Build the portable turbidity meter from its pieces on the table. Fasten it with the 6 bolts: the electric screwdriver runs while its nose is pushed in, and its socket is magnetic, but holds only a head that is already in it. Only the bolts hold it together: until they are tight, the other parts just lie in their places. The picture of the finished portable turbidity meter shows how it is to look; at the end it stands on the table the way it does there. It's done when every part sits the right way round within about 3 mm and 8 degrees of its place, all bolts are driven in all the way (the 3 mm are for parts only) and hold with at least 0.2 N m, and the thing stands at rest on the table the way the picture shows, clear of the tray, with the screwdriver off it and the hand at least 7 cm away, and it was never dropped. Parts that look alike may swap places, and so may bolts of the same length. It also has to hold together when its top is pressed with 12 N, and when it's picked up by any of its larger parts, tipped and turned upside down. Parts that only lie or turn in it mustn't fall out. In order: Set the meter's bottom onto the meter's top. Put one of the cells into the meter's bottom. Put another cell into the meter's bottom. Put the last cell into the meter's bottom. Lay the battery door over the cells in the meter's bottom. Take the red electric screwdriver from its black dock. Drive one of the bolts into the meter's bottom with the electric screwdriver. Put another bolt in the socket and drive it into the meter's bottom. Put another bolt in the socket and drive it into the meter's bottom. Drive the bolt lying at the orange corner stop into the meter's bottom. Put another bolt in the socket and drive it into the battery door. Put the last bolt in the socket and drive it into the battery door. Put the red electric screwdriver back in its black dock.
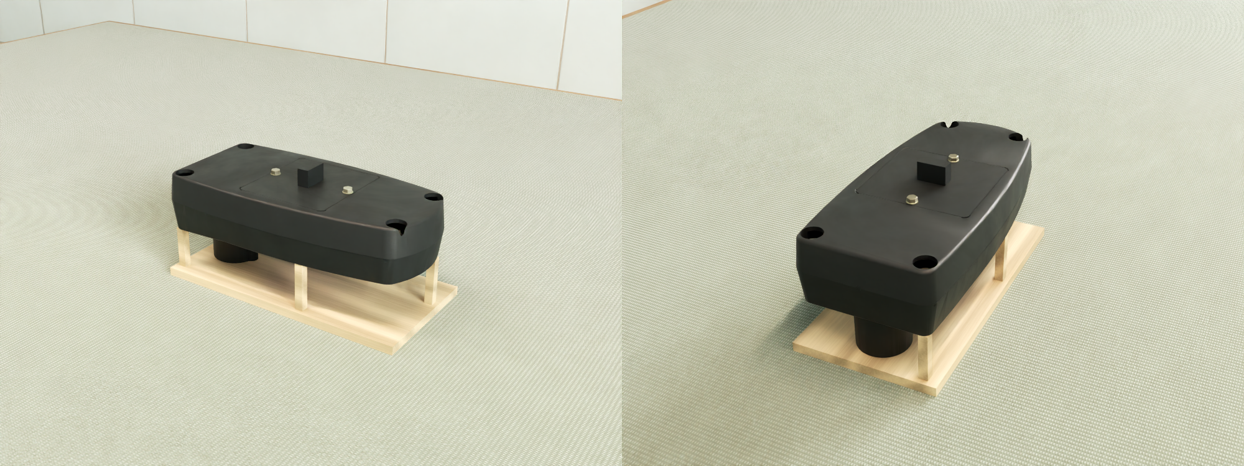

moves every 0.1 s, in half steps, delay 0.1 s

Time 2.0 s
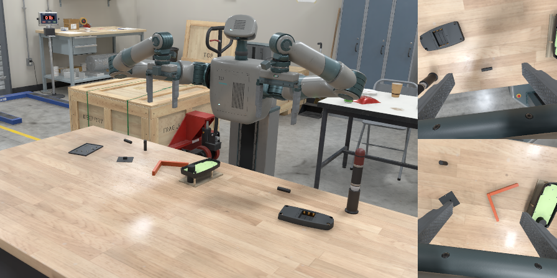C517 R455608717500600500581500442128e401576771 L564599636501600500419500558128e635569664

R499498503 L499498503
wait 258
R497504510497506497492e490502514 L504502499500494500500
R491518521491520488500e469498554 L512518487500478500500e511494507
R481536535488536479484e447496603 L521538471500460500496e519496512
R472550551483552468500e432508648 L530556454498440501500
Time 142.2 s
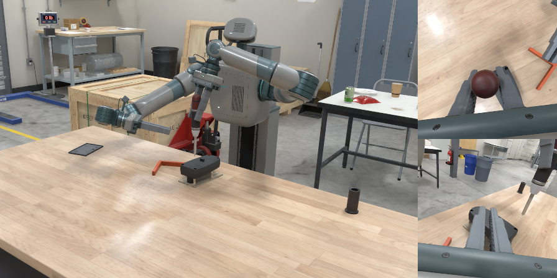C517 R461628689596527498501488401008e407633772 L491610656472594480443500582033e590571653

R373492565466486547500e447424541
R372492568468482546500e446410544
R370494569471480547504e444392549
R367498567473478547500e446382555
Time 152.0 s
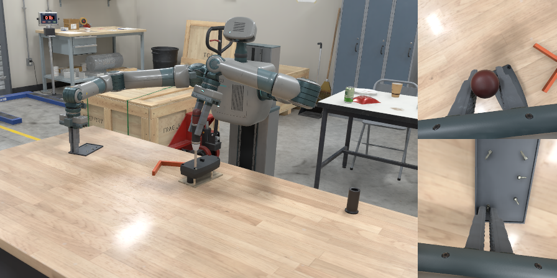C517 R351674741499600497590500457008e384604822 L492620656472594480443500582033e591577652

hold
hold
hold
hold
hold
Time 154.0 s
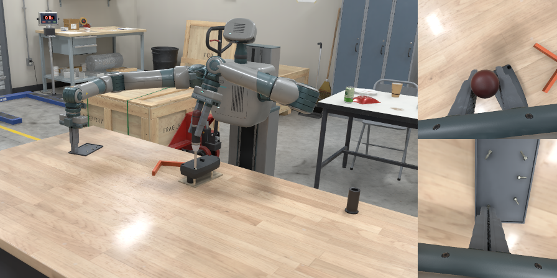C517 R351674741499600497590500457002e384605822 L492621656472594480443500582033e591581652

hold
hold
hold
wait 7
L502496499
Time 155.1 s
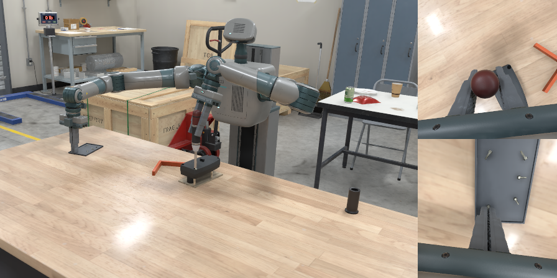C517 R351674741499600497590500457002e384605822 L492621656472594480443500582033e591581652

L502490499
L502488499
hold
hold
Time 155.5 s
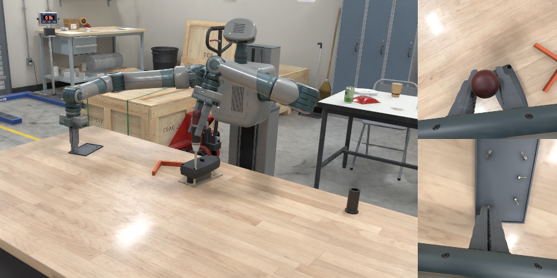C517 R351674741499600497590500457002e384605822 L492620656472594480443500582033e590580652

hold
hold
hold
Le493512498
hold
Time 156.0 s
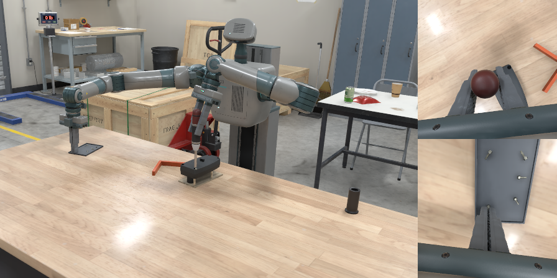C517 R351674741499600497590500457002e384605822 L492620656472594480443500582033e590580652

hold
hold
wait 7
L501502504
L502508506
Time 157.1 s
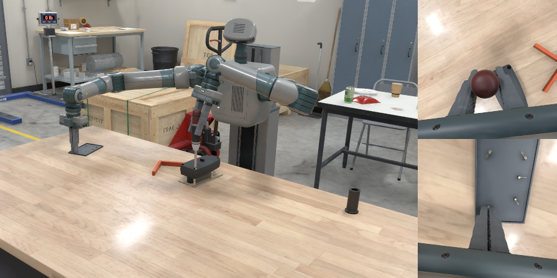C517 R351674741499600497590500457002e384605822 L492620656472594480443500582033e590581651

hold
hold
hold
hold
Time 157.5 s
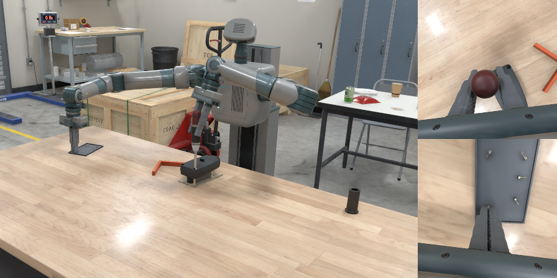C517 R351674741499600497590500457002e384605822 L492621656472594480443500582033e590582651

hold
hold
L503498501
L503492501
L503488501
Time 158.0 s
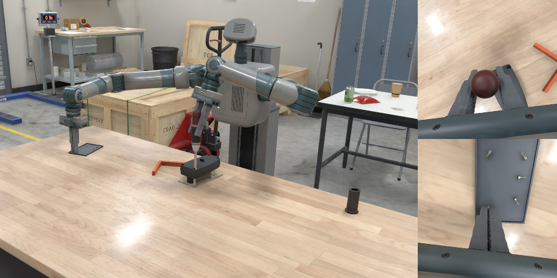C517 R351674741499600497590500457002e384605822 L492621656472594480443500582033e590582651

hold
hold
hold
hold
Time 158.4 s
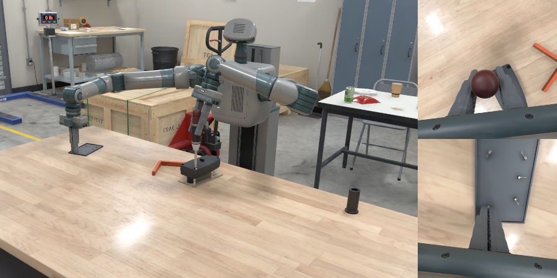C517 R351674741499600497590500457002e384605822 L492620656472594480443500582033e590581651

hold
Le493510498
hold
hold
hold
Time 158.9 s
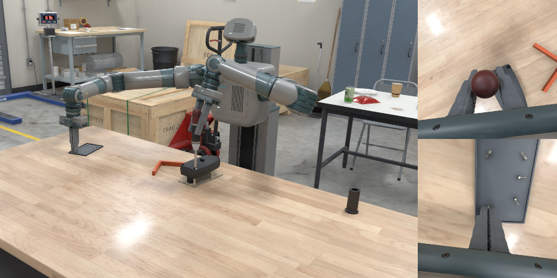C517 R351674741499600497590500457002e384605822 L492620656472594480443500582033e589582651

hold
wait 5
L504502499
L502508495
hold
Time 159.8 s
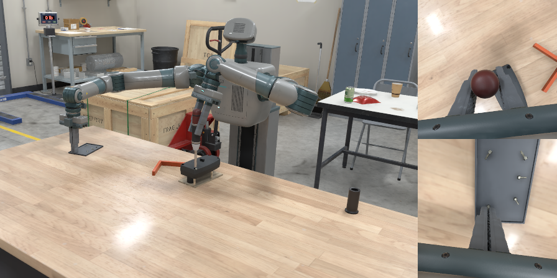C517 R351674741499600497590500457002e384605822 L492621656472594480443500582033e590583651

hold
hold
hold
hold
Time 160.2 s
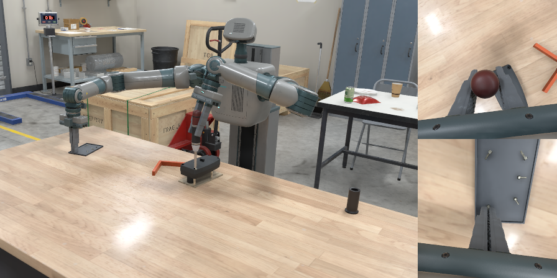C517 R351674741499600497590500457002e384605822 L492621656472594481443500582033e590583651

hold
hold
L502494499
L502490499
L502488499
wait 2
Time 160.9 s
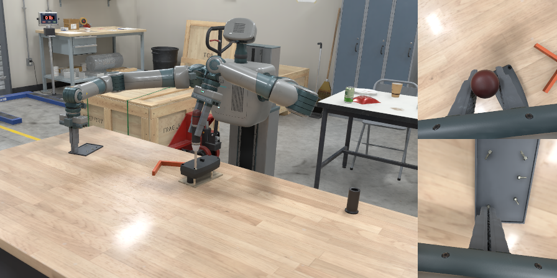C517 R351674741499600497590500457002e384605822 L492620655472594480443500582033e590583651

hold
hold
hold
Le495510498
Re502508495
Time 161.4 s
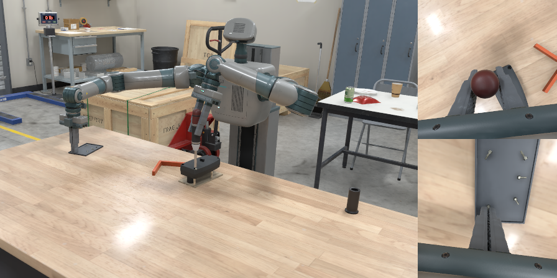C517 R351674741499600497590500457002e384605822 L492620655472594480443500582033e589583651

hold
hold
hold
hold
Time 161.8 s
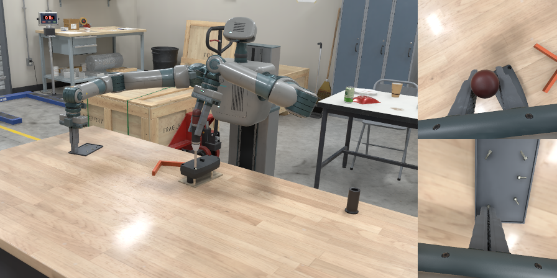C517 R351674741499600497590500457002e385606822 L492620655472594480443500582033e589584651

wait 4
L503496503
L504502505
L505506507
L505508507
hold
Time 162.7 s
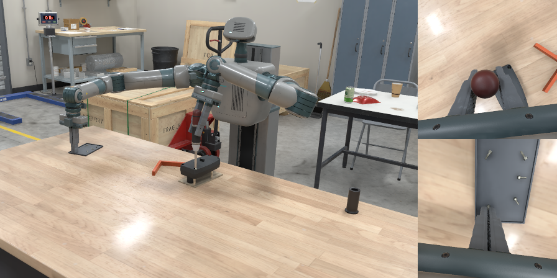C517 R351674741499600497590500457002e385606822 L492621656472594480443500582033e589584651

L503500503
hold
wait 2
L503498501
L503492501
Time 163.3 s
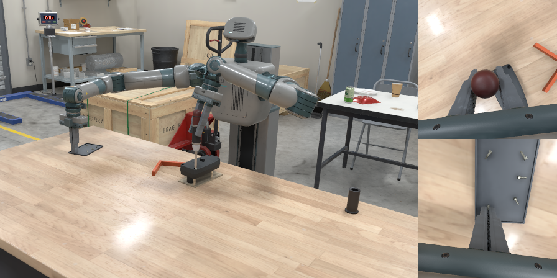C517 R351674741499600497590500457002e385606822 L492621656472594480443500582033e589585651

L503488501
hold
hold
hold
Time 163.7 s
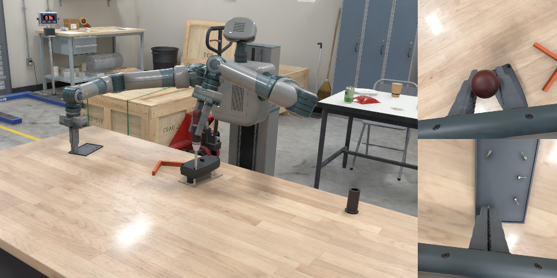C517 R351674741499600497590500457002e385606822 L492620656472594480443500582033e589584651

hold
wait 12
L499502498
L499506496
L499506496
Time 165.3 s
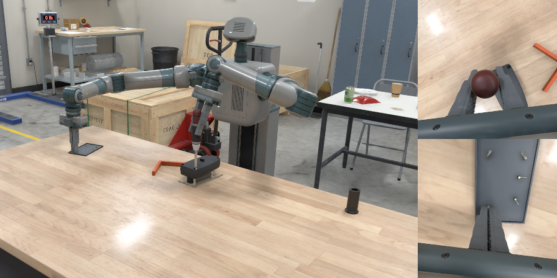C517 R351674741499600497590500457002e385606822 L492620656472594480443500582033e589584651

L499502498
hold
hold
hold
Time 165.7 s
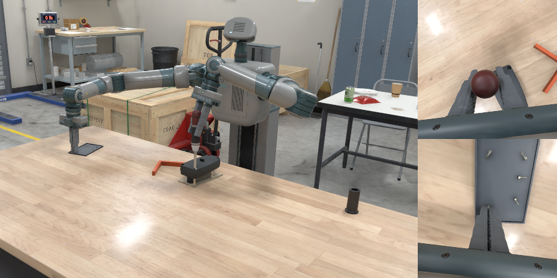C517 R351674741499600497590500457002e385606822 L491621656472594480443500582033e589585651

hold
L503498501
L503492501
L503488501
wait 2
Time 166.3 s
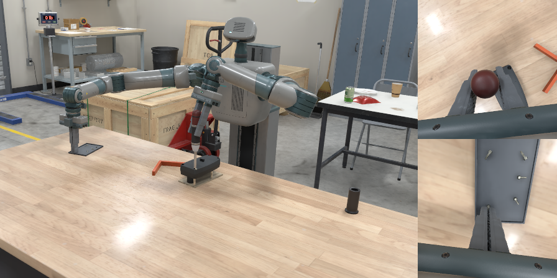C517 R351674741499600497590500457002e385606822 L491620655472594480443500582033e589584651

hold
hold
hold
Le493514498
hold
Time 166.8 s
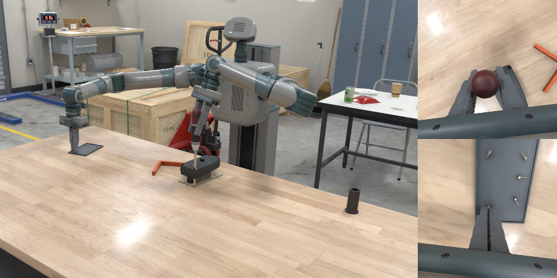C517 R351674741499600497590500457002e385606822 L491620655472594480443500582033e589584651

L503496501
hold
hold
hold
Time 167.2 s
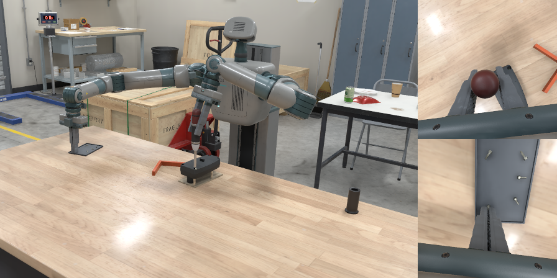C517 R351674741499600497590500457002e385605822 L491620655472594480443500582033e588586651

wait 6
L504502505
L507508506
L507508506
hold
hold
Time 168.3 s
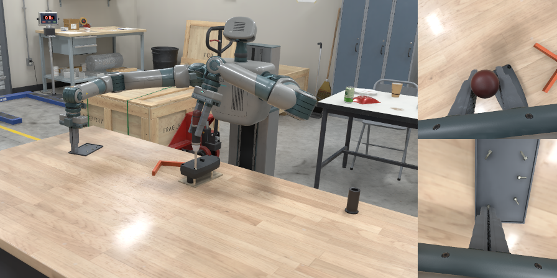C517 R351674741499600497590500457002e385605822 L492621656472594480443500582033e589586651

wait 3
L503498501
L503492501
L503488501
hold
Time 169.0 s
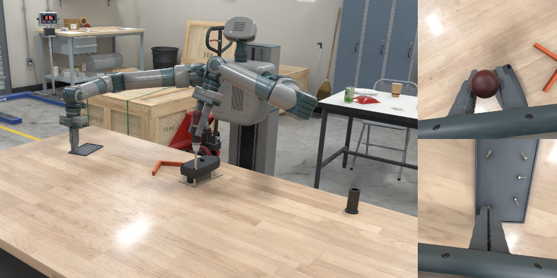C517 R351674741499600497590500457002e385605822 L492621656472594480443500582033e589586651

hold
hold
hold
hold
